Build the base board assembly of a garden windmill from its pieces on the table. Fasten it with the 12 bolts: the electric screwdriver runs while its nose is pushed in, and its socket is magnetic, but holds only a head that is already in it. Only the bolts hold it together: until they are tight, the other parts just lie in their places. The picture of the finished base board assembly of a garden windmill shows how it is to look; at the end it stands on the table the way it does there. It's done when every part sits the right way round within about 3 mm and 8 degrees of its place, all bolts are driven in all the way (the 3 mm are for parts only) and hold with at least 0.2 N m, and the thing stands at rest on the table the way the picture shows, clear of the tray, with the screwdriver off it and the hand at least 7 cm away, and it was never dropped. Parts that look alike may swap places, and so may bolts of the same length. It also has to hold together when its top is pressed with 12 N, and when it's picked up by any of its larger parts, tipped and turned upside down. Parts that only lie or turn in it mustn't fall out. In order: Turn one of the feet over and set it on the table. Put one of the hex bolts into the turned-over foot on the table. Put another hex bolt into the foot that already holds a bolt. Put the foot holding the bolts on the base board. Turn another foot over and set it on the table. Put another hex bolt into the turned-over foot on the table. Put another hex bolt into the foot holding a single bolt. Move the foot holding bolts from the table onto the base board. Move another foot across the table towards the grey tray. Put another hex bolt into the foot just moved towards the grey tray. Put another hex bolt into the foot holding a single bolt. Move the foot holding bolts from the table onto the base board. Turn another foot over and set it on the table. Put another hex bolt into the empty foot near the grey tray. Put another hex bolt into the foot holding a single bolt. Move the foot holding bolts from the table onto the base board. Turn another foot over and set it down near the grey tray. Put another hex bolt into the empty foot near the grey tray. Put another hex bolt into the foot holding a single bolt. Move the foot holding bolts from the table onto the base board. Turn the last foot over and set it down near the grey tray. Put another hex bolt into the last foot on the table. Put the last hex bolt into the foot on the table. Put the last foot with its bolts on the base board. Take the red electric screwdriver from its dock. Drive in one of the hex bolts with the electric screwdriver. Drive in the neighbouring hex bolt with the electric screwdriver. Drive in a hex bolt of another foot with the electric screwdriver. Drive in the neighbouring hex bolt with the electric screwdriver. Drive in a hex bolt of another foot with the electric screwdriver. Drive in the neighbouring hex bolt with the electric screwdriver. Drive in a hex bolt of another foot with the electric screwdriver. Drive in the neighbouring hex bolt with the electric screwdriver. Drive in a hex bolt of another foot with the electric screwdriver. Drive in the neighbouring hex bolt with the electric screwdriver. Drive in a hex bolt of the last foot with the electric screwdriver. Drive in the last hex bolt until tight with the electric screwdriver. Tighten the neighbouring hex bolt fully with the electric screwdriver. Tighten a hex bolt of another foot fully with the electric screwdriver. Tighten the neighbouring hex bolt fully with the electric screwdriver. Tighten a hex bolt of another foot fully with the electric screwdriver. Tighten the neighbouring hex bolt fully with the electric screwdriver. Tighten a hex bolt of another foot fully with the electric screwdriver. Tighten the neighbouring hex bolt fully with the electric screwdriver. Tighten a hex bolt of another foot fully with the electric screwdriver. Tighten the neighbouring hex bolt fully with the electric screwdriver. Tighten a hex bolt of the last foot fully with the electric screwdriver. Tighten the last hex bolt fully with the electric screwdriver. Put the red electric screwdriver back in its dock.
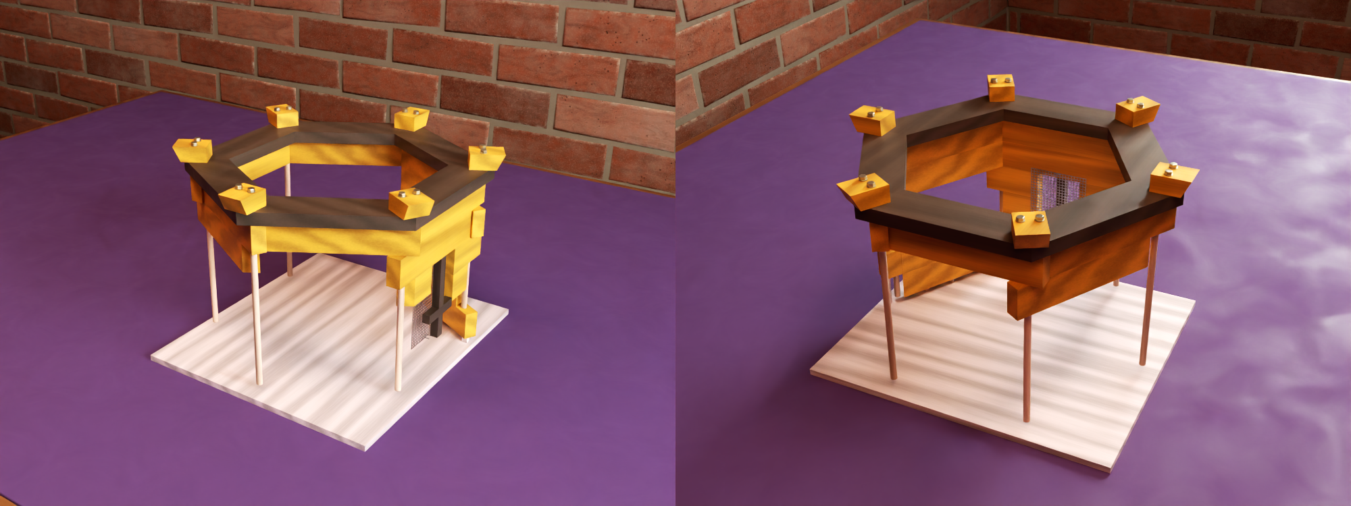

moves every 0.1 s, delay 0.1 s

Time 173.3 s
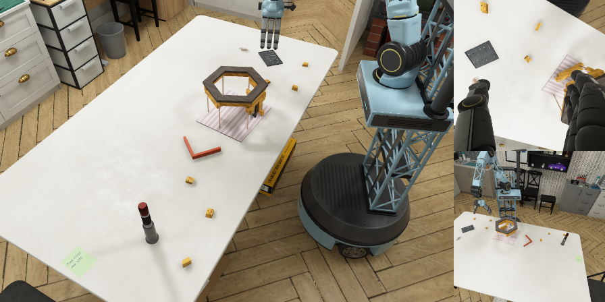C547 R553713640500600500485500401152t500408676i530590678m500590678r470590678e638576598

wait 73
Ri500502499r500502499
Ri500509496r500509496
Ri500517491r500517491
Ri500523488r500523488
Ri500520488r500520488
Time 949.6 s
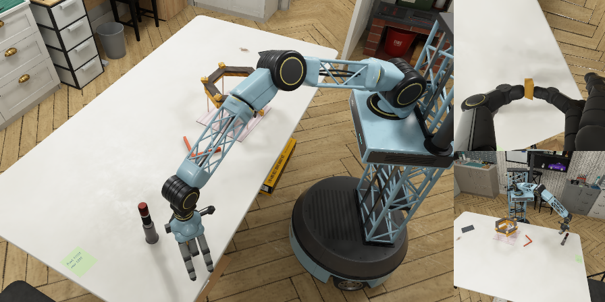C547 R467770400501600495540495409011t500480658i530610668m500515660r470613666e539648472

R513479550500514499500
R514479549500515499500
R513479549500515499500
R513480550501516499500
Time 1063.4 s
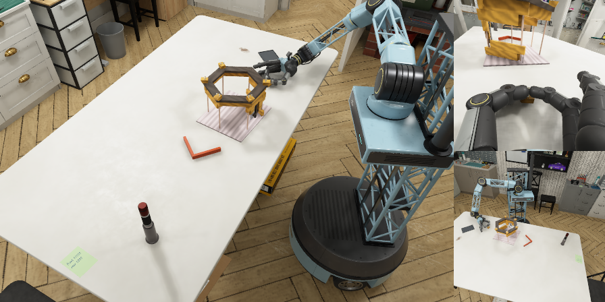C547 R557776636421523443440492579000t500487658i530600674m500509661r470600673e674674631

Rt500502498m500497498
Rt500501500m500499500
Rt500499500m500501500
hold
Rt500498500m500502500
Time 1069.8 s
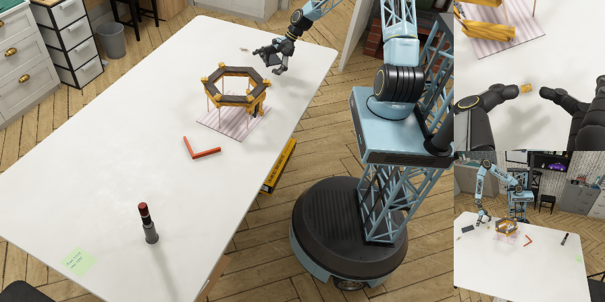C547 R557759636453586482456495589036t500469658i530624657m500528660r470624657e658615609

R498505499506514486500e449474474
R498506499505513487500e451480476
R498505499504513488500
R499506498503513488500e454489478
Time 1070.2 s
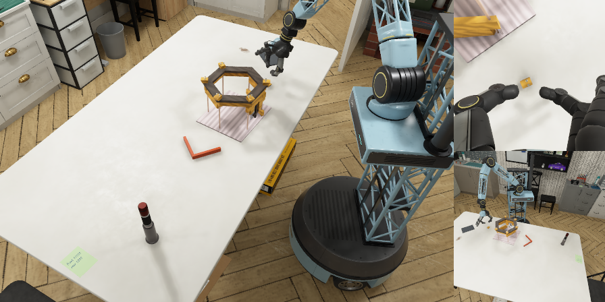C547 R557761636468595497474494596036t500469658i530624657m500528660r470624657e639604599

R499506498502513489500
R500507499502513489500e457495480
R499507499501514489500
R499507500501516489500
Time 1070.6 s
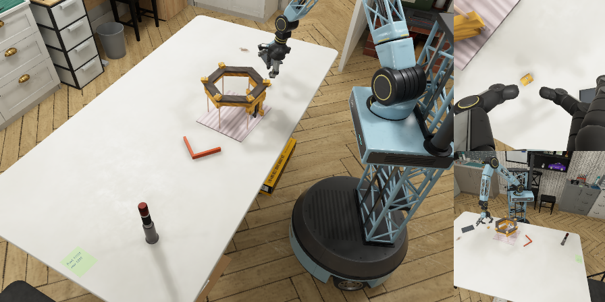C547 R557763635482598504492495600036t500469658i530624657m500528660r470624657e622600591

R499508500500518489500
R498510500499522488500e454509483
R499513500498526490500
R500515501499529494500
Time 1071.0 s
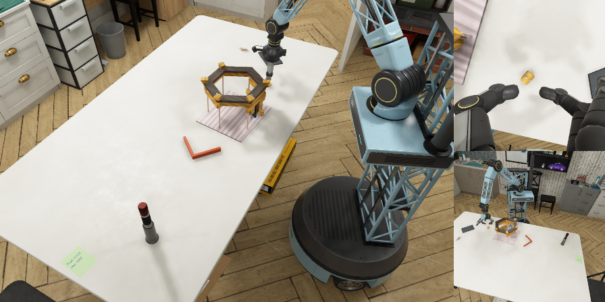C547 R556767636499600505525496597036t500469658i530624657m500528660r470624657e600603583

R500516500500531498500
R500517499500532499500
R500517500500529499500
R500517500501523499500
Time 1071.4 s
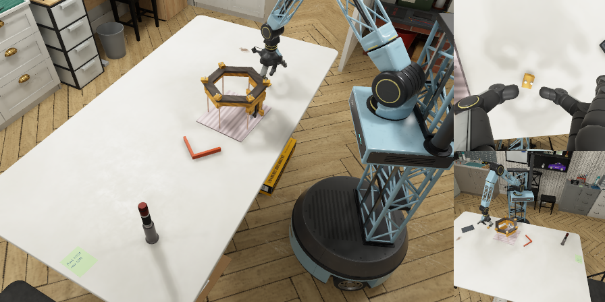C547 R557773636503600503561496579036t500469658i530624657m500528660r470624657e592607581

R500512500501515500500
R500506499500507500500
hold
hold
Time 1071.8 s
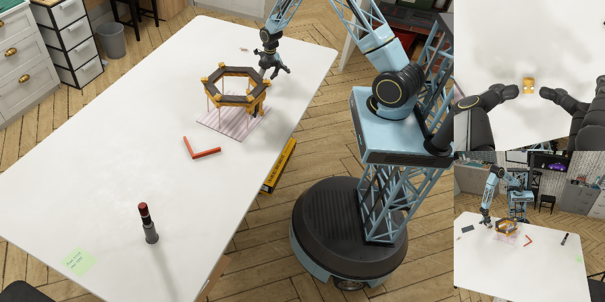C547 R556777636504600503575495566036t500469658i530624657m500528660r470624657e587611581

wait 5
R500500500
R500504500
R501508500
R501511500500499500500
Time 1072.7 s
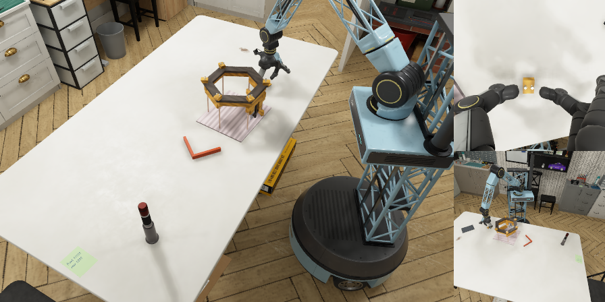C547 R556778636504600503575495566036t500469658i530624657m500528660r470624657e586611581

R501510501
R501509500
R500507500
R500504500
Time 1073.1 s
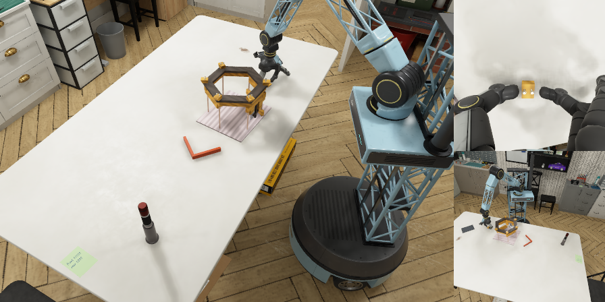C547 R557782636504600503574495567036t500469658i530624657m500528660r470624657e585614583

R500503500
R500503500
R500503499500499500500
hold
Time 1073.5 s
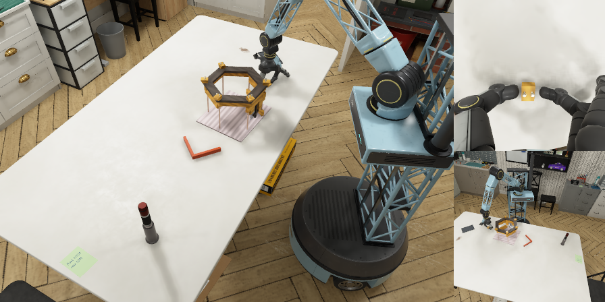C547 R557784636504600503574495567036t500469658i530624657m500528660r470624657e585615583

hold
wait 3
Rt500502501m500497500
Rt500504501m500495500
hold
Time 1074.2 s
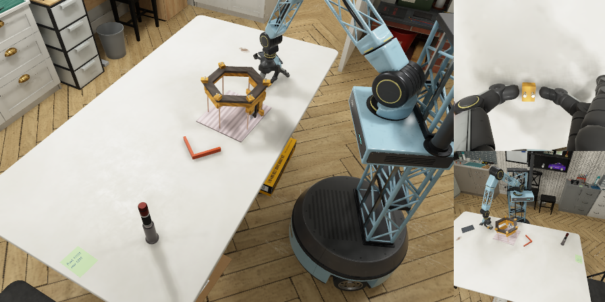C547 R557784636503600503574495567035t500470657i530624657m500528660r470624657e585615584

Rt500504500m500495500
Rm500495500
Rt500503500m500495500
Rm500495500
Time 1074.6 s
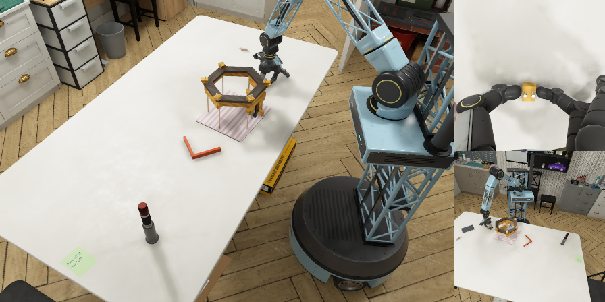C547 R557784636503600503574495567025t500473657i530624657m500522660r470624657e585615584

Rt500503501m500495500
Rt500499500m500499499
Rt500501499i500496504m500496497r500496504
Rt500502499i500493506m500495497r500493506
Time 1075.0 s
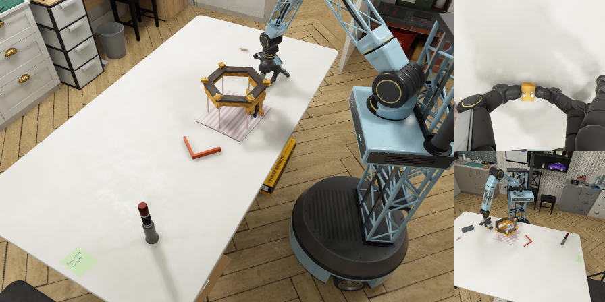C547 R557784636504600503574495567021t500475658i530624657m500519661r470624657e585615584

Ri500493506r500493506
Rt500504499i500492506m500495498r500492506
Ri500492506r500492506
Ri500492506r500492506
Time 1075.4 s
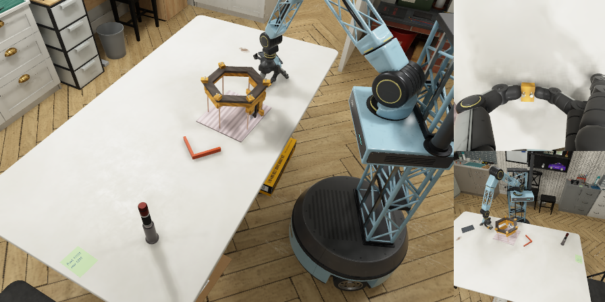C547 R557784636504600503574495567020t500474657i530617663m500518659r470617663e585615584

Ri500492505r500492505
Ri500492505r500492505
Ri500492505r500492505
Ri500492505r500492505
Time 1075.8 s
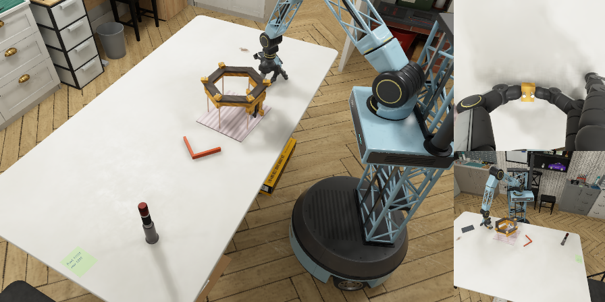C547 R557784636504600504574495567020t500475657i530610668m500518659r470610668e585615583

R499499499i500492505r500492505
R499492498i500492505r500492505
R499483498499498501500i500492505r500493504
R500472499500493501500i500494503r500495502
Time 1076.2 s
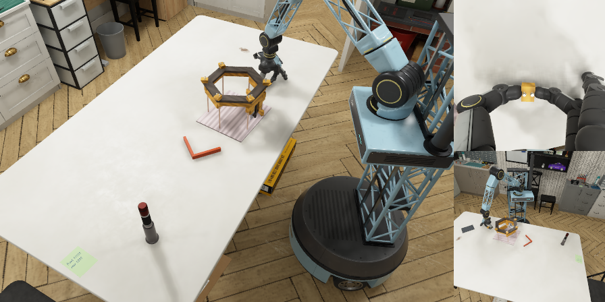C547 R557782636505600504574494567020t500475657i530605672m500518659r470605672e584614582

R500464500500487501500r500497501e522475493
R500459500500480500500r500497501
R500457500499475500500i500497501r500495502
R498458496499471500500
